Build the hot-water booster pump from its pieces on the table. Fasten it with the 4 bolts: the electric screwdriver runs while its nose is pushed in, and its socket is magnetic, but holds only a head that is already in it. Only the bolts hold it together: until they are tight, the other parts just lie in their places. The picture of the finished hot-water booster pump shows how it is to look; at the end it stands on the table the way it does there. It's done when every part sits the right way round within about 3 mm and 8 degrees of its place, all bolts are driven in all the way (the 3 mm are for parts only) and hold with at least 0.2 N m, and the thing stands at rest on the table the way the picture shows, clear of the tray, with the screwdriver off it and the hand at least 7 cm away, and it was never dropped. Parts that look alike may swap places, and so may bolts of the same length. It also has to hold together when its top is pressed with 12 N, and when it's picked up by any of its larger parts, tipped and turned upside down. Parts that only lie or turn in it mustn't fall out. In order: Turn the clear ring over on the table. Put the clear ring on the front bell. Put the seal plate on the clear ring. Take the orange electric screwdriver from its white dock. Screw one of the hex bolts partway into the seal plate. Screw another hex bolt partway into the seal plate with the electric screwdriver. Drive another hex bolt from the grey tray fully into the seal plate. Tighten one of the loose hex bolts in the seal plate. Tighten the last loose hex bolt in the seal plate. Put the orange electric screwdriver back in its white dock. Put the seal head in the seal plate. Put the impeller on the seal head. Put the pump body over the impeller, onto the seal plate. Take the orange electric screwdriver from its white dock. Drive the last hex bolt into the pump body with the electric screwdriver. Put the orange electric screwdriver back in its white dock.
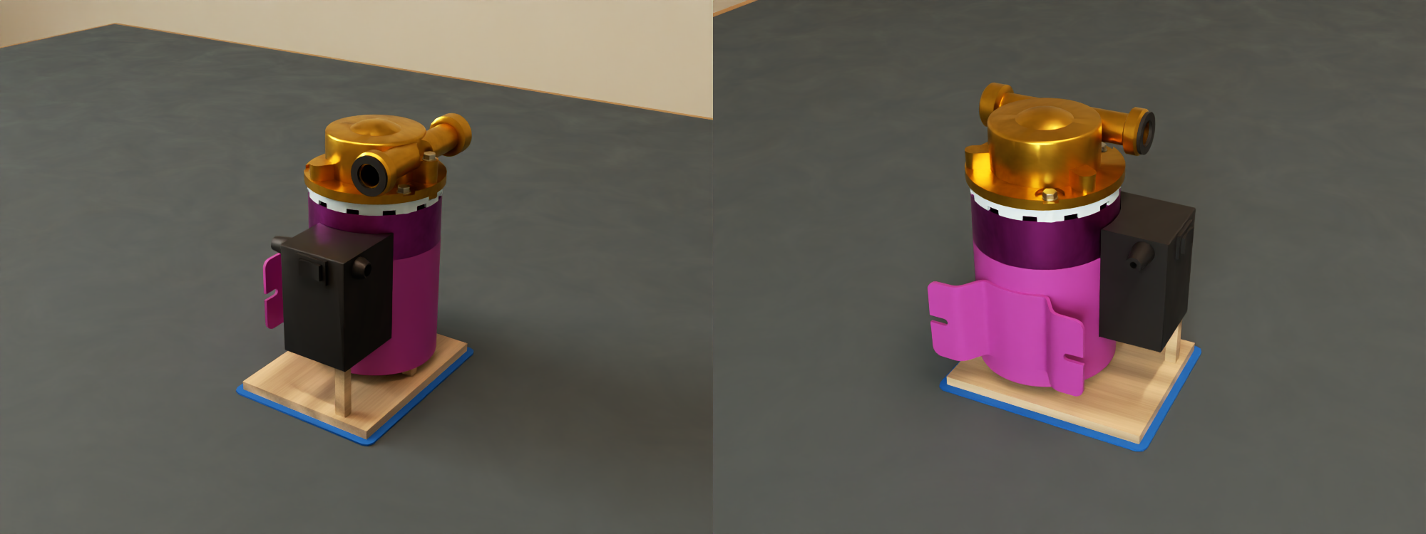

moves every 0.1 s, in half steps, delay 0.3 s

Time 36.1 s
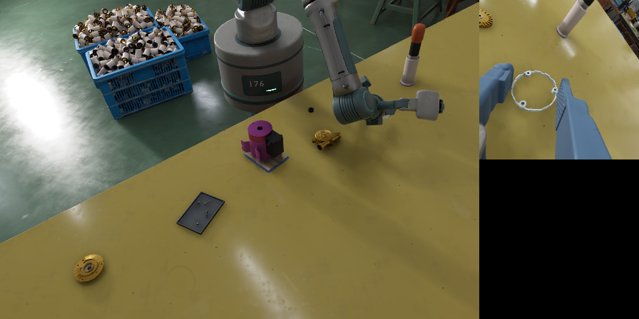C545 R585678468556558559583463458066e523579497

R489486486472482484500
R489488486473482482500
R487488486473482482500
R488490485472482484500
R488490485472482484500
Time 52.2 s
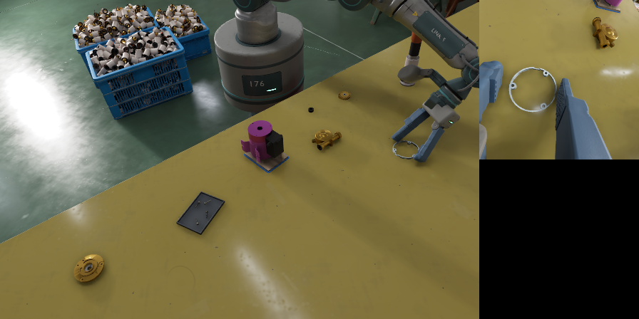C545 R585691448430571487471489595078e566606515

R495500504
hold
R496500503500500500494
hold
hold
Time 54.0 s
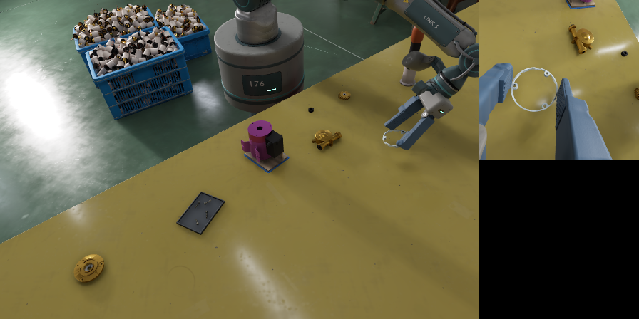C545 R577678448435576504498494600066e559597512

R460464500496538494500
R460466500496538494500
R459468501496536494500
R457472500498536495500
R457474500498538495500
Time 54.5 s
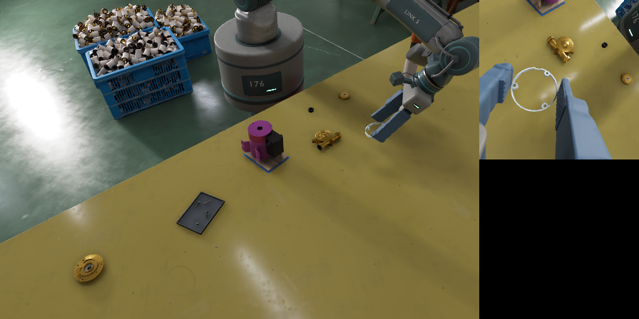C545 R568669448445581522532496595066e549590506

R456476498498538495500
R454476497498538495500
R454478499498538495500
R454482499499538497500
R454486499499536497500
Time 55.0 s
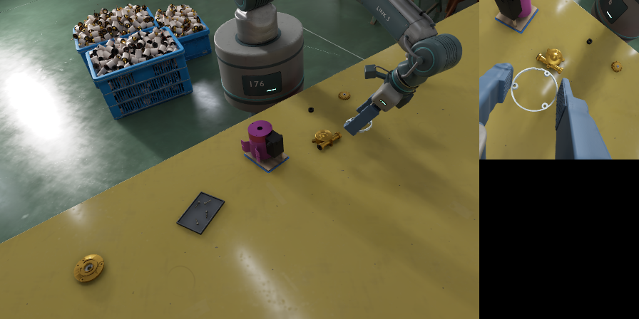C545 R557663447460584538563495578066e538582502

R453488496500536496500
R453488496500538496500
R451492495501538498500
R453494496501538498500
R452494498501538498500
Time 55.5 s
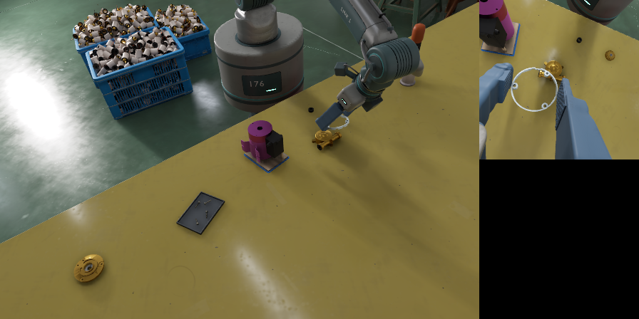C545 R544659446479585548586492551066e526577499

R452496498502538496500
R453496496502536496500
R453496496502536496500
R453496496503538499500
R451498495503538499500
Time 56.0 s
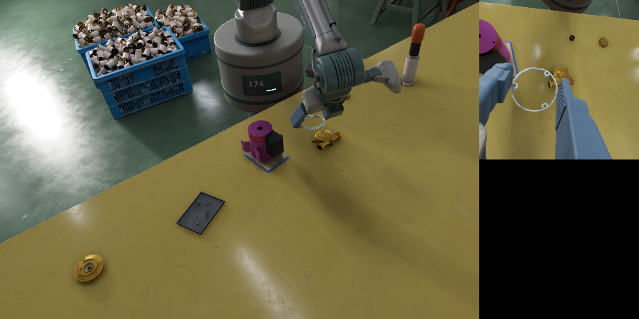C545 R532659444500584554598490517066e513573497

R451498495504538497500
R453498496504536497500
R454498494505536498500
R455498495506536496500
R454498494506538496500
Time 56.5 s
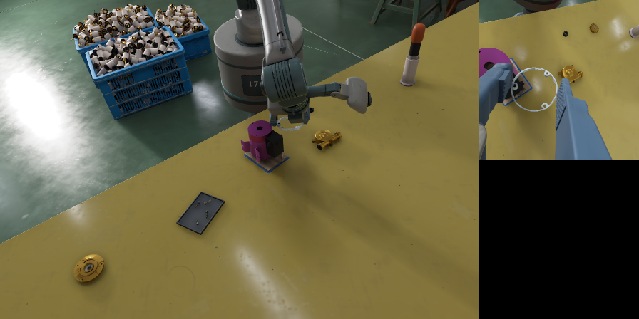C545 R519658442520582553598488482066e500571496

R452498493506538496500
R452498493506536496500
R454500494506536496500
R454498494506536496500
R454498494507536495500
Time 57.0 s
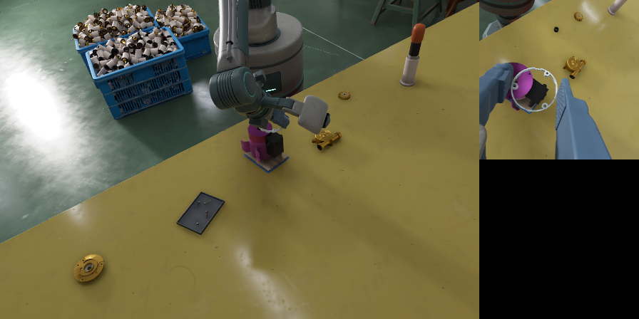C545 R506659440541578547585487448066e487570496

R454500494507536495500
R454502494509536496500
R465504498506530496500
R484510505504520497500
R498508508503510499500
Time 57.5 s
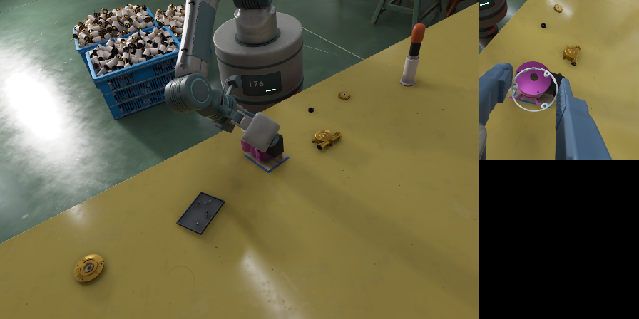C545 R494659438558573535562488422066e475570498

hold
hold
hold
hold
hold
hold
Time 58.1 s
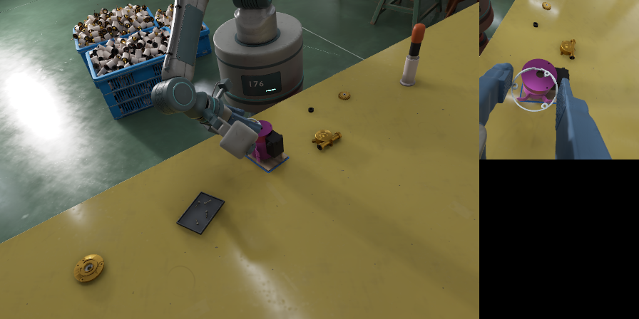C545 R490661438564571530551490414066e470570499

R510502507500502500500
R520506515
R528510519500502500500
R530510520499504502500
R528510516
R519508512
R510506507
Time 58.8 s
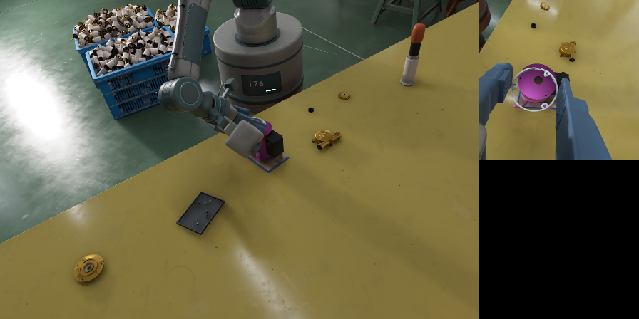C545 R494663441565571529549490414066e471568500

hold
hold
hold
hold
hold
R502500501498500499500
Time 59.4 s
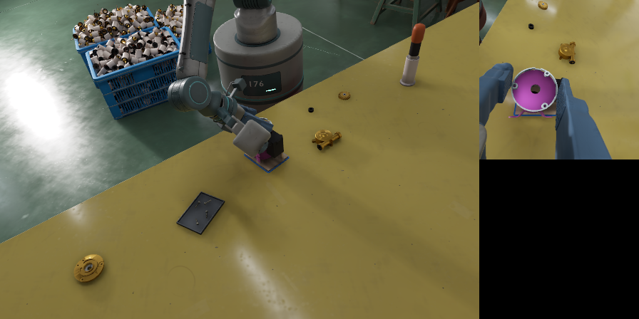C545 R497665442564571528548490413066e473566501

hold
R501502503
hold
R501500503
R502500501
R502502501
hold
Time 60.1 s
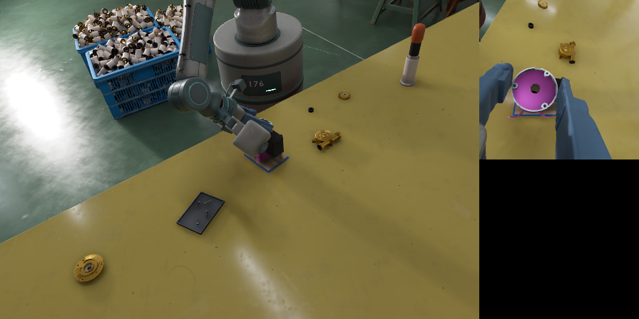C545 R497666442565571528548490413066e473566501

R501498503
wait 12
R502496501500500500514
R502496501500500500510
hold
R503498504
hold
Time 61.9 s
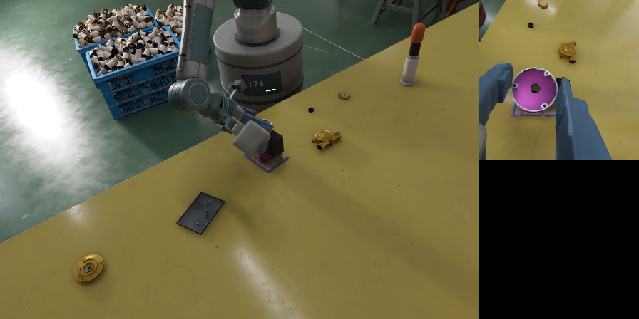C545 R497666442565571528548490413066e473566501

R501498503
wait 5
R502498501500500500487
hold
hold
hold
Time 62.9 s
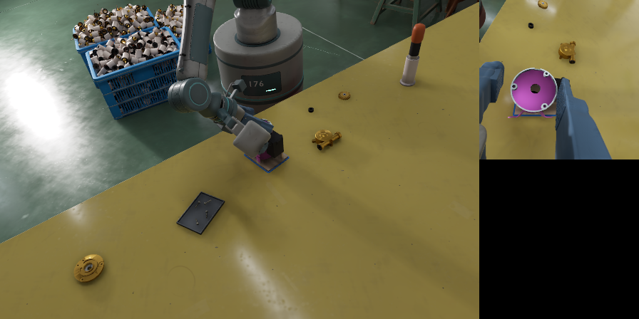C545 R498666442565571528548490413076e473566501

R501496503500500500494
hold
hold
R501498503
hold
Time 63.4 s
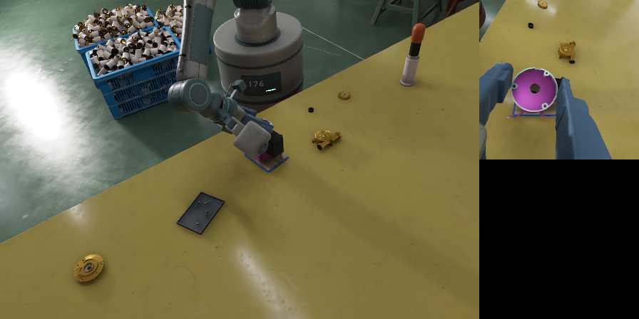C545 R498666442565571528548490413066e473566501

hold
hold
hold
hold
hold
R501494503
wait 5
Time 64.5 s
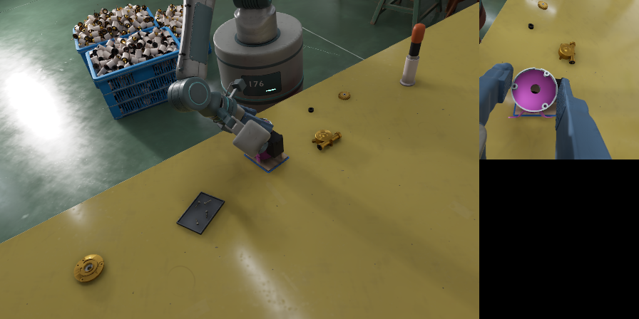C545 R497665442565571528548490413066e473566501

hold
R504498502498502499500
R504500502498504499500
R501500503
R499500502
R502500501
R502500501
R502498501
hold
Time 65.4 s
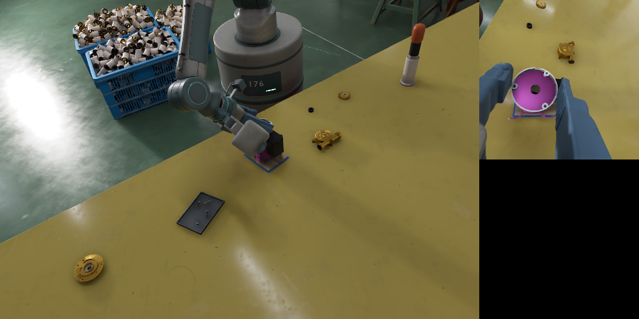C545 R498666443566571526547489412066e473566501

hold
hold
hold
hold
hold
hold
R501496503
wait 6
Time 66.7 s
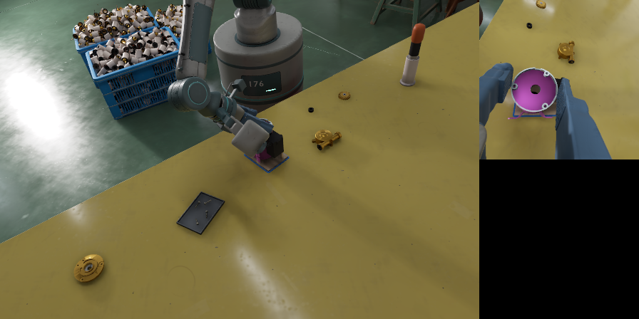C545 R498666442566571526547489412066e473566501

R502498501
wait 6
R499498502
hold
hold
hold
hold
hold
R501496503499500502514
R501496503499500502510
hold
R502498501
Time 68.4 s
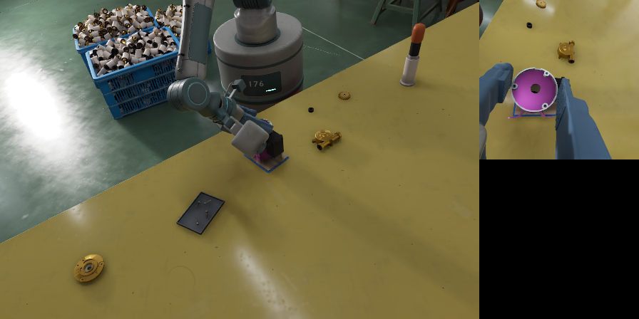C545 R497666442566571526547489412066e473566501

hold
hold
hold
hold
hold
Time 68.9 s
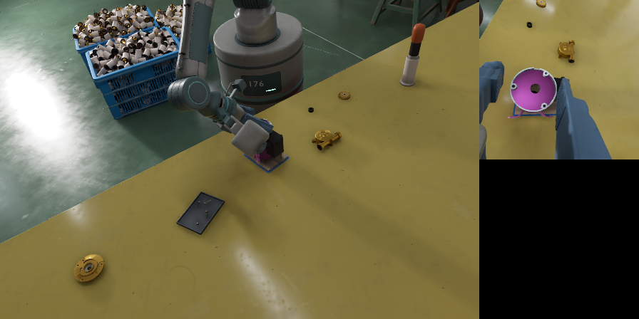C545 R497666442565571526547489412076e473565501

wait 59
R501498503500500500487
hold
hold
R502498501500500500495
hold
hold
hold
hold
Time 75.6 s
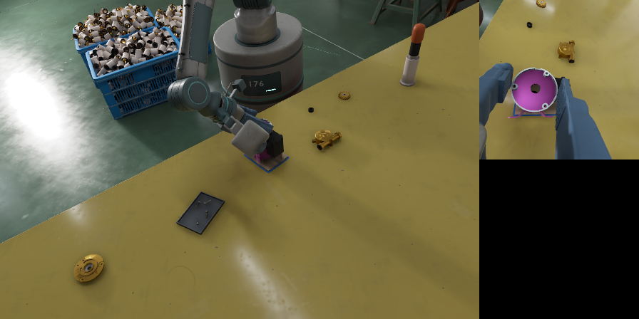C545 R497666442565571526547489412066e473566501

hold
hold
hold
hold
hold
R501496503
R501494503
R501492503
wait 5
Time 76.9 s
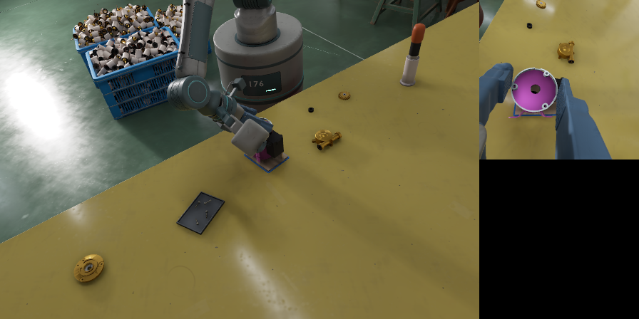C545 R497665442565571526547489412066e473565502

R504500502498500499500
hold
R503500504
R501500503
R502500501
R502500501
R501502503
R501498503
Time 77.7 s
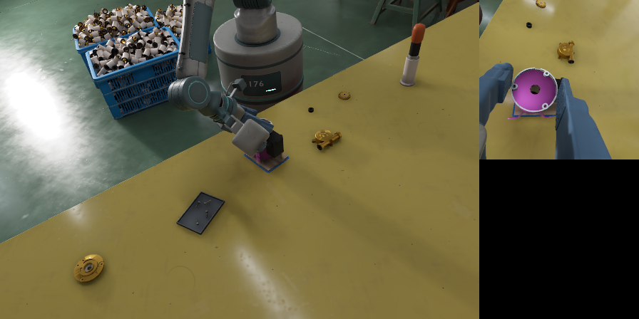C545 R498666442566571526547488412066e473565502

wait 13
R502496501497502501514
R502496501497502501510
R503498504500500500500
hold
R502498501
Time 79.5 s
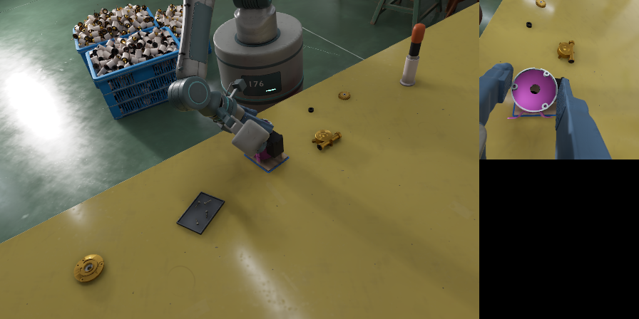C545 R498666442565571525546488412066e473565502

hold
hold
hold
hold
hold
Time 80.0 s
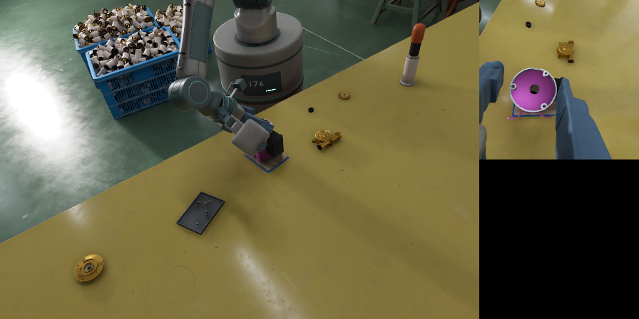C545 R498666442566571525546488412076e473565502

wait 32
R502486501
R502472501
R502454501
R502444501
R502446501
R501458503
R501476503
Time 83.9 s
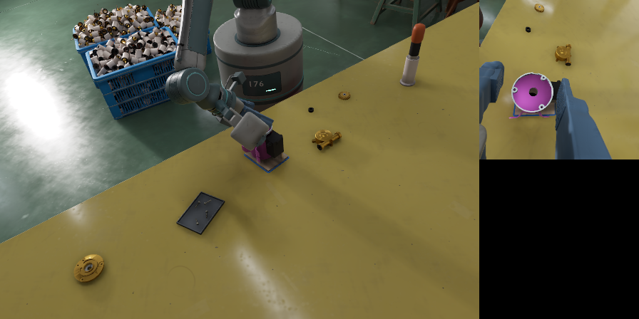C545 R498659442565571525546488412076e473563504

R501490503
hold
hold
hold
B500499500
B503495500
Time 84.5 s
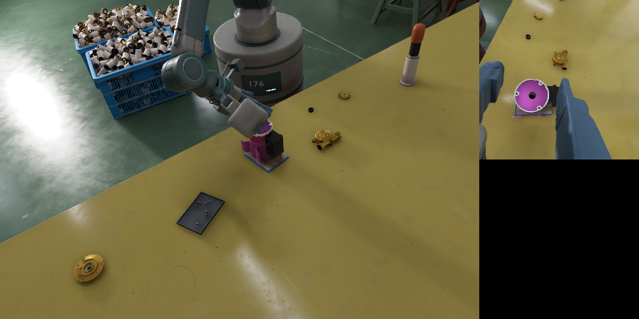C545 R498652442565571525546488412076e474559506

B507488500
R498498499 B512480500
B517471500
B522464500
B525457500
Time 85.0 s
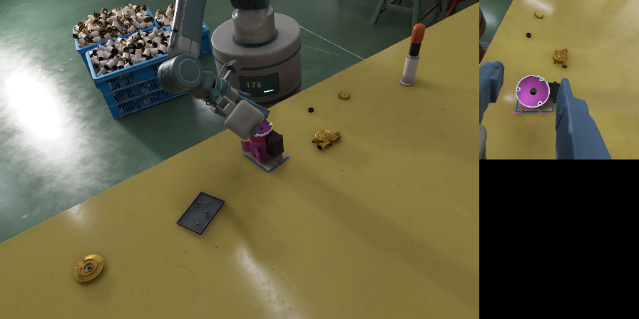C545 R495652440565571525546489412076e472559505

B528452501
B531447501
B534443500
B535440500
B535439500
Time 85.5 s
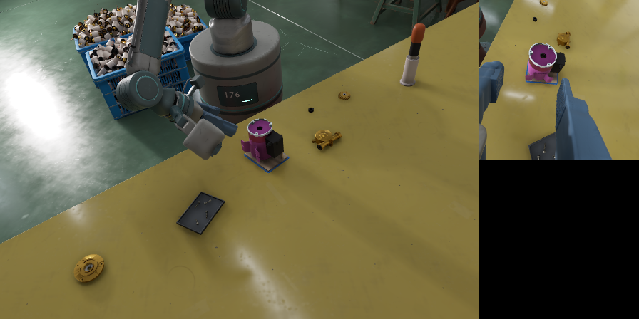C545 R473652427565571525547488412076e452559493

B535440500
B535441500
B534443501
B532447501
B529451500
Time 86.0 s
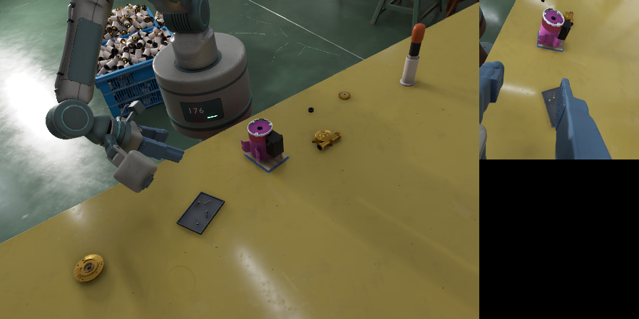C545 R441652408566571525547488412076e420559474

B525457500
B521463500
B517471500
B513479500
B508487500
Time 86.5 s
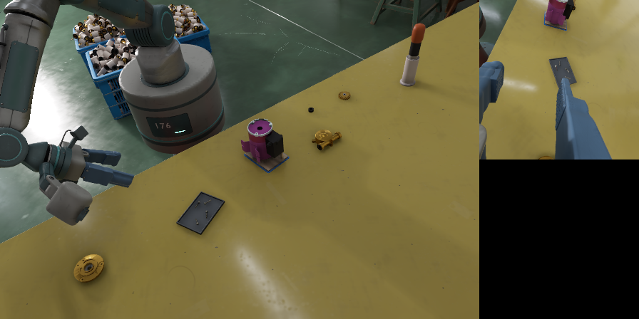C545 R415652392566571526547488412076e393559457

hold
hold
hold
hold
hold
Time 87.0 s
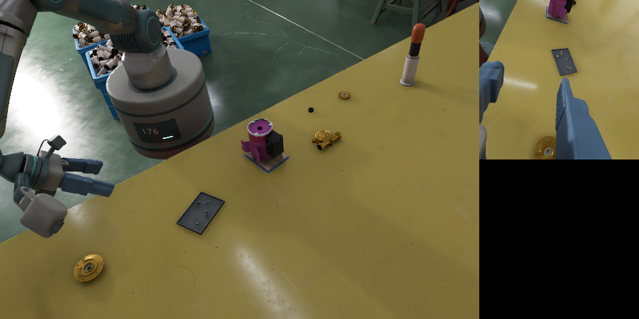C545 R407652387566571526547488412076e383559451

hold
hold
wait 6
R501498503499498502506
R496506498495486504500
R491512495491472504500
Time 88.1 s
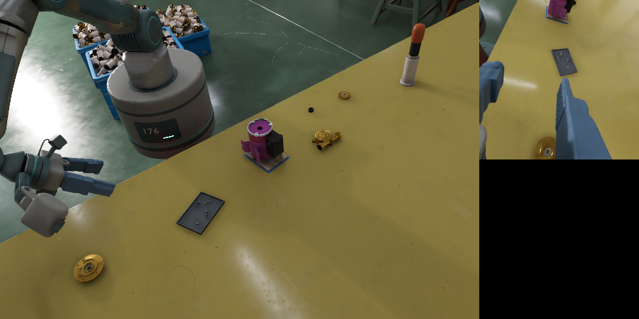C545 R408652387565571526547488412076e383559451

R490516493488464505500
R491516495490462506500
R491516495490462506500
R489516495490464506500
R489514495492464507500
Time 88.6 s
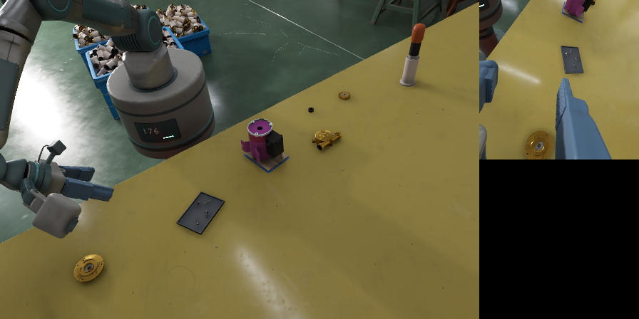C545 R406655386556575533564485425082e385563448

R488516494493462505500
R488516494493462505500
R489516495494464504500
R489514495495464504500
R490516493495462504500
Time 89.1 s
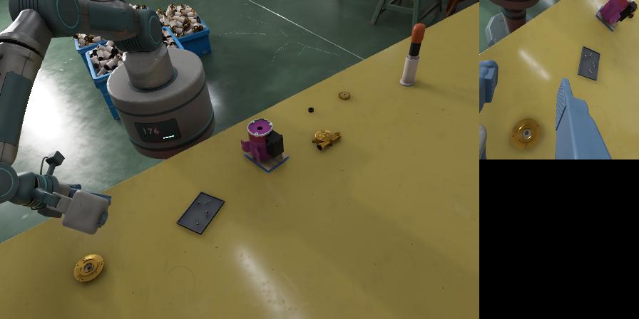C545 R402660383538581544587484453082e389570442

R490516493497462505500
R488516494498462504500
R488516492498462504500
R487516491500462504500
R488514492500462504500
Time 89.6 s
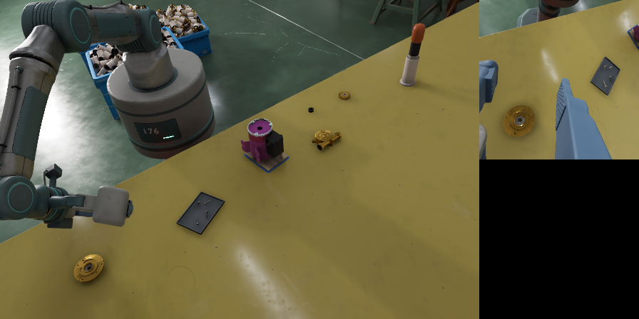C545 R399665381518584551598487487082e393577437

R488516492500462504500
R488514494503462504500
R488514494504462505500
R487514491504462505500
R487516491504462505500
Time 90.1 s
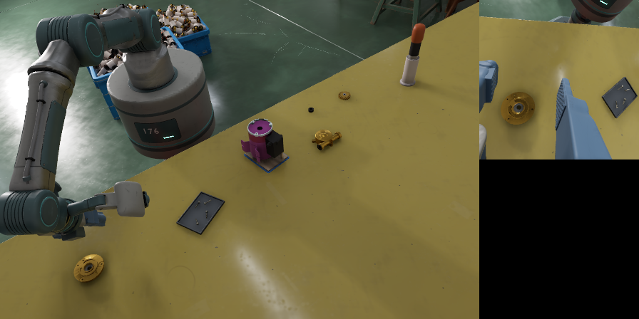C545 R396669378496584554597490523082e399584434

R487516491506462505500
R487514491506464505500
R487514491506464505500
R487514491508462506500
R487516491511462505500
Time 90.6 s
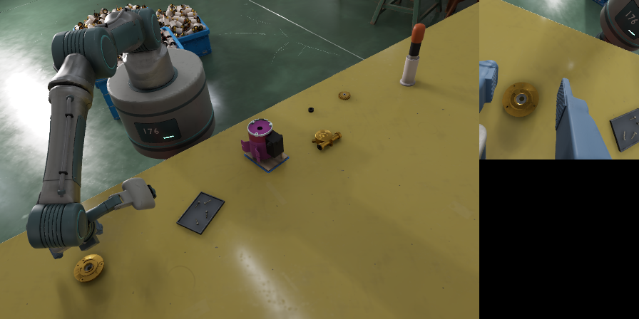C545 R392674375474581553583491555082e404591431

R488516492511464505500
R488516494512466508500
R489518495512466508500
R495522497508476506500
R497524501503488504500
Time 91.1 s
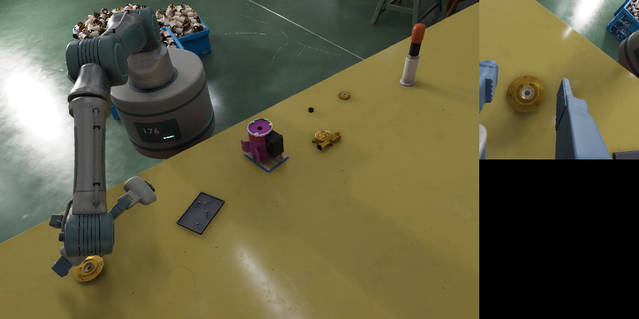C545 R389679372453575547561489579082e410596430

R497516501
R499504502500500500500
hold
hold
hold
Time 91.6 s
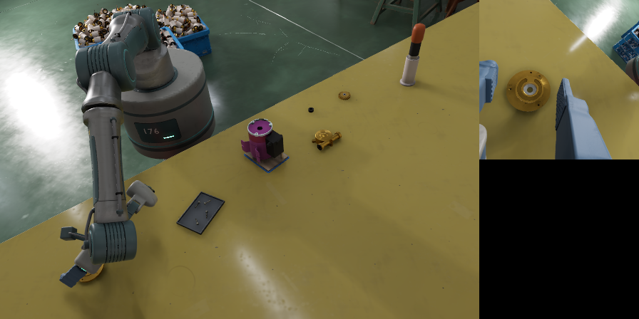C545 R388684371443570543549487586082e413600429

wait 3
R496508500
R495520497
R495526497
R497522501
R498512504
R498504504
